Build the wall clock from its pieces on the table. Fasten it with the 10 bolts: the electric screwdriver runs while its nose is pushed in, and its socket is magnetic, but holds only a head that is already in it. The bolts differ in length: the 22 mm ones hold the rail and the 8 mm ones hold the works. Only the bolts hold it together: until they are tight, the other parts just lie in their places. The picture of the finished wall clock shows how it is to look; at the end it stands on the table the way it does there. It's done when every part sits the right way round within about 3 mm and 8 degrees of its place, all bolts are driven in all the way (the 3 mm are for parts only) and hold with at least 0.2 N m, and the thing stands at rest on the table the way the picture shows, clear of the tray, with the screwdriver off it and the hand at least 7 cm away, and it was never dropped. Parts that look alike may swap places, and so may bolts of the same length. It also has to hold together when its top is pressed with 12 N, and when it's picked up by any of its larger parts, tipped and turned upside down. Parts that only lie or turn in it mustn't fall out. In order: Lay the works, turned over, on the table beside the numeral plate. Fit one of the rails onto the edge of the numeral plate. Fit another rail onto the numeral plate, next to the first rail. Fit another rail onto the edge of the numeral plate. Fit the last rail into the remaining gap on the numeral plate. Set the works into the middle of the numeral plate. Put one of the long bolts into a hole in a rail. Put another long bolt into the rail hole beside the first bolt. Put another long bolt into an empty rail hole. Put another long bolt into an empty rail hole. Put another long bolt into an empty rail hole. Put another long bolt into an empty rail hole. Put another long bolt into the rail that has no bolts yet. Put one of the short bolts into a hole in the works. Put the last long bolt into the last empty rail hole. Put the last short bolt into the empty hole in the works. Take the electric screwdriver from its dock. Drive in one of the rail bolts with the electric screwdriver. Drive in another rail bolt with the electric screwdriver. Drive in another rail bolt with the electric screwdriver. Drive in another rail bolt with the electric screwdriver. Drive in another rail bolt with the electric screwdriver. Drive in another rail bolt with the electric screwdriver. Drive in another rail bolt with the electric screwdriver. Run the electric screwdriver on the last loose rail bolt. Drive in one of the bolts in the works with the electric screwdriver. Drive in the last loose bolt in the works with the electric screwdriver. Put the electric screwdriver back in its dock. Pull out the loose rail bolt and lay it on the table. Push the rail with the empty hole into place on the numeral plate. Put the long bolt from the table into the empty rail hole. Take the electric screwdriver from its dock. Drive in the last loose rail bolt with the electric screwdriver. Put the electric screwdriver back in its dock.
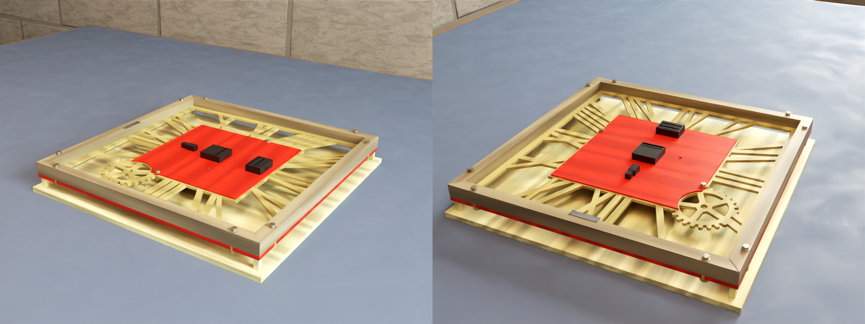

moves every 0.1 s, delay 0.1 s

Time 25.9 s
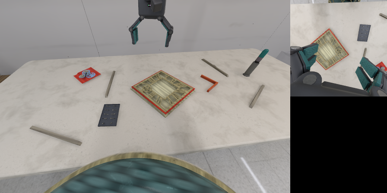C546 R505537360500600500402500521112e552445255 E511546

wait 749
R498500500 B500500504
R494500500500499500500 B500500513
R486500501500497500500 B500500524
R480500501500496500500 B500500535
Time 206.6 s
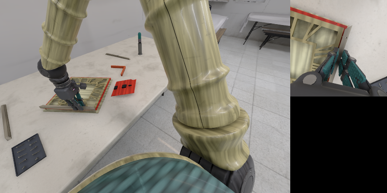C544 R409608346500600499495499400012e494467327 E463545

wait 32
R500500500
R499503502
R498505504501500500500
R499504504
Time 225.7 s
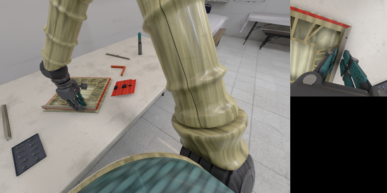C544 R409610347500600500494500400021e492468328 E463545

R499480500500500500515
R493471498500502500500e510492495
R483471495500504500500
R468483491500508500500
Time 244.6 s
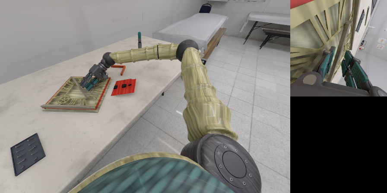C544 R404606388437554443460416464030e555549393 E463545

R502489497514500485500
R502489497514500485500e482454490
R501489497514500485500
R500491495513500485500
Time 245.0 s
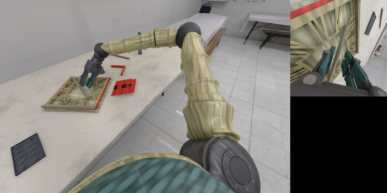C544 R405602387451576456444434450030e548530389 E463545

R499493493513499485500
R497495492514499486500
R495497491514500486500
R493498490514500485500e462464479
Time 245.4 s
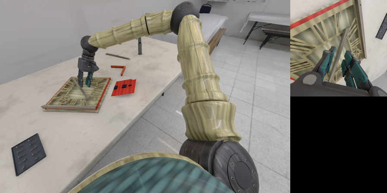C544 R405600384469591472433458439030e535512381 E463545

R493499490513500485500
R493500491513500485500
R494500491514500486500
R494503492511500488500
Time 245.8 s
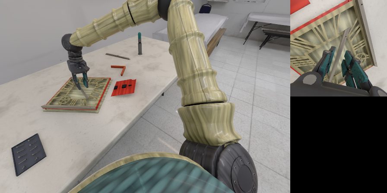C544 R402600381490599490426486434030e518499371 E463545

R496509495507500492500
R498511498504499496500
R500506499
hold
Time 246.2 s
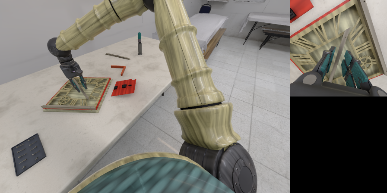C544 R401603379500600500426500433030e510496367 E463545

hold
hold
hold
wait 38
R500500499500500500492
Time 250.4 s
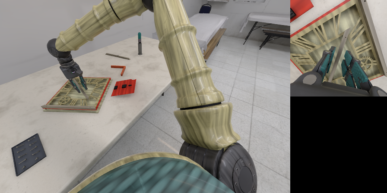C544 R401603379500600500426500433030e510496367 E463545

R499504499500501500500
R499512500e498507505
R499515500499501501500
R500514500
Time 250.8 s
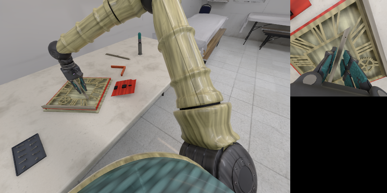C544 R401608379499600499425499434022e509499369 E463545

R500508500
hold
hold
R500500500500500500478
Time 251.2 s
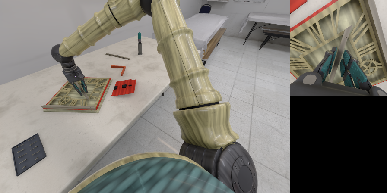C544 R401609379499600499425499434022e509500370 E463545

hold
hold
hold
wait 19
R500492500
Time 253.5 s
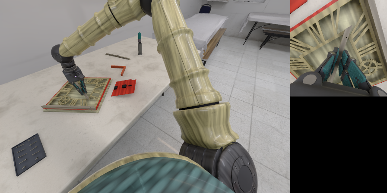C544 R400609379499600499425499434012e509500370 E463545

R501482501
R502472501500496500500
R504466501500491500500e514492498
R506473502500487500500
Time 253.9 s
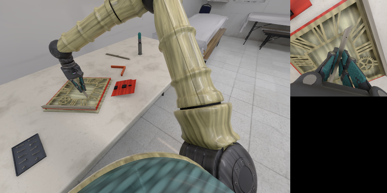C544 R401601379499600499428499431012e513496368 E463545

R508486504500483500500
R509495506500481499500e513507508
R510499507501481500500
R510500507501481500500
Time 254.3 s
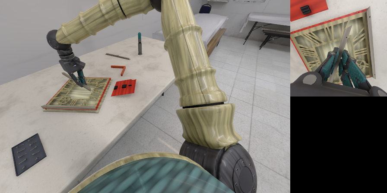C544 R405595381500600499448499415012e519498371 E463545

R509500506500481500500
R509500506500481500500e512510510
R510501506500481500500
R510500506500481500500
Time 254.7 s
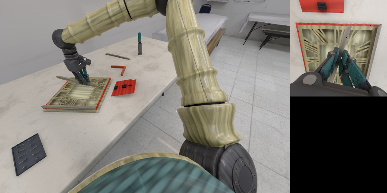C544 R409595384499600499475499403012e524502374 E463545

R509500505500482500500
R509500505500482500500e512509507
R510500505500481500500
R510500506500481500500
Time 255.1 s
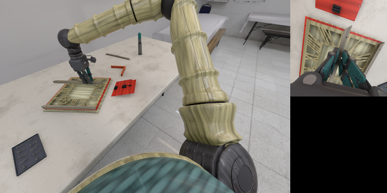C544 R413595386500600499502499400012e530505377 E463545

R509499506501481500500
R508500506501481500500e511510506
R508500506500481500500
R509500507500481500500
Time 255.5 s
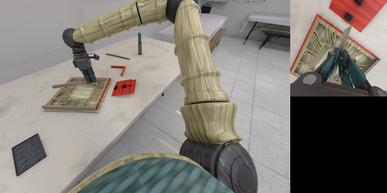C544 R417595389500600500531500405012e534509379 E463545

R510499506500481500500
R509500504500481500500
R509500505500481500500e510509505
R509500506500481500500
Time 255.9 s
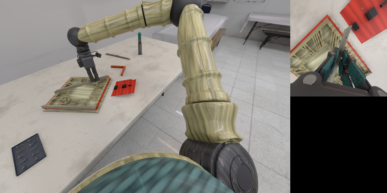C544 R421595391500600499557500418012e539512381 E463545

R510500505500481500500
R510500505500481500500
R509500505500481500500e511509505
R509500506500481499500
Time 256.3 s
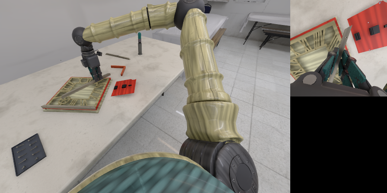C544 R426595394500600499578500438012e544515383 E463545

R509500506500482499500
R509499505500482500500
R509499505501481500500e512509503
R509499506500481500500
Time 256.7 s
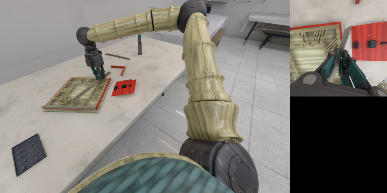C544 R430595396500600500593500462012e548518384 E463545

R508500506500481500500
R507503505500483500500
R507508504500486500500
R505510503500491500500
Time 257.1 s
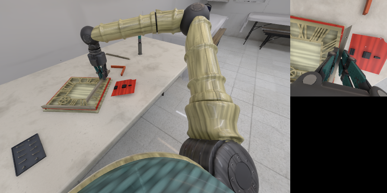C544 R433596399500600500599500488012e552521385 E463545

R501510502500496500500
R499513500
R498519500e498510504
R499521500
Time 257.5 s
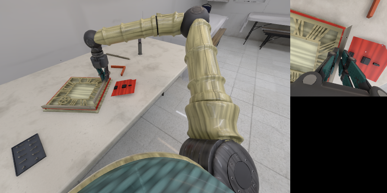C544 R434602399500600500600500494012e552524386 E463545

R499520500
R499512499
R500504499
R500500500
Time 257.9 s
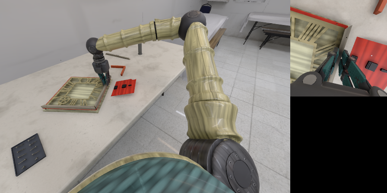C544 R434609399500600500600500494012e551526387 E463545

R500500500
hold
hold
hold
hold
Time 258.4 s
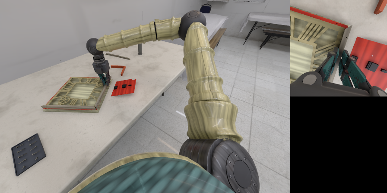C544 R434609399500600500600500494012e551526387 E463545

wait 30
R498501500
R496503500
R495503499
R496501499
hold
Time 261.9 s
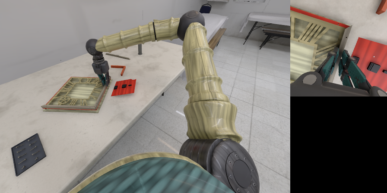C544 R432610399500600500600500494012e549526387 E463545

R499500499500500500500
hold
hold
hold
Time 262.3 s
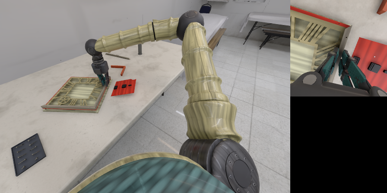C544 R432610399501600500600499494012e549526387 E463545

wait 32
R499499500500500500514
R499499500500500500509
hold
R500500499
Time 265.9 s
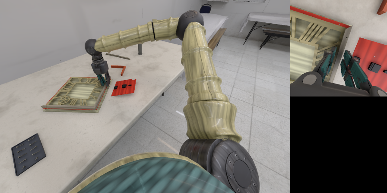C544 R432610399501600500600499494022e548526387 E463545

hold
hold
hold
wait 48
R500494500
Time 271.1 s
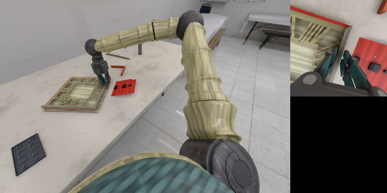C544 R432610399501600500600499494021e548526387 E463545

R500487500e503497499
R500480500
R499477501
R499479500
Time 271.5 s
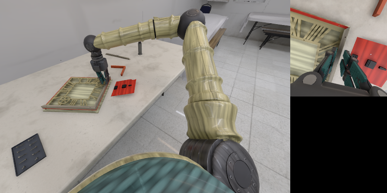C544 R432603400501600500600499494021e549523386 E463545

R500483499
R501491499
R500497500
hold
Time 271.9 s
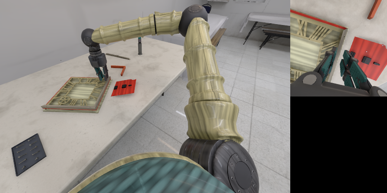C544 R432598399501600500600499494021e550521385 E463545

hold
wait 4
R502499501e504504502 B500500493
R513499505500502500500 B500500477
R530500511500505501500 B500500460
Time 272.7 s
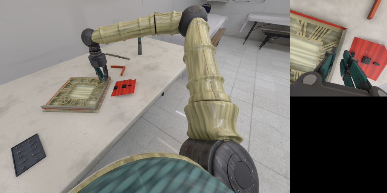C544 R433598400501600500600499494021e555522385 E463545

R538499514500506501500 B500500453
R529499510500504500500e527506498 B500500458
R504500501 B500500472
R479500492500497499500 B504500489
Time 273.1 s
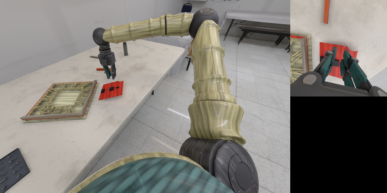C544 R445598404500600500599500487021e563524384 E463545

R465500487500495499500 B515500498
R468501488500495499500 B530500499
R481502494e483500502 B542500499
R492501498500499500500 B546500500
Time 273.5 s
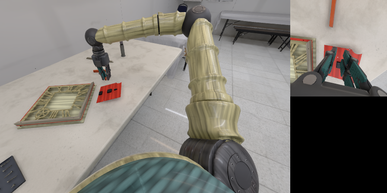C544 R434598400501600500600499493021e550522388 E463545

R496500498500499500500 B541500500
R497499497 B530500500
B515500501
R497498497 B504500509
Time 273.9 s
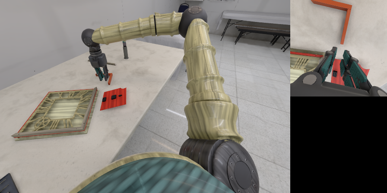C544 R432599399501600500600499494021e550522385 E463545

R487498492500498501500 B501500523
R471500487500495500500 B500500539
R461502483501494499500e464498499 B500500552
R462499480501494500500 B499500562
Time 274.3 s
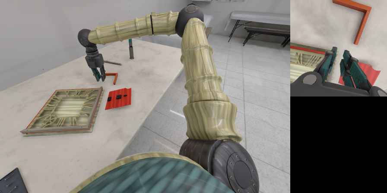C544 R424599396501600500600499499021e536521386 E463545

R469498483500495500500 B499500568
R478499487500496500500 B499500570
R487500493 B500500566
R500500499 B500500559
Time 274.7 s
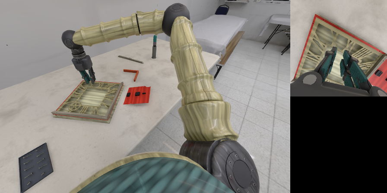C544 R412598390501600500600499506021e526520385 E463545

R512499506500502501500e514503503 B500500548
R523499512500504501500 B500500534
R532500517500505501500 B500500517
R539500519500506500500e538504502
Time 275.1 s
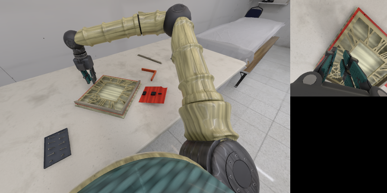C544 R418598393501600500600499502021e538521386 E463545

R537499517500506500500
R525500512500504500500
R512500505500502500500
R505499501
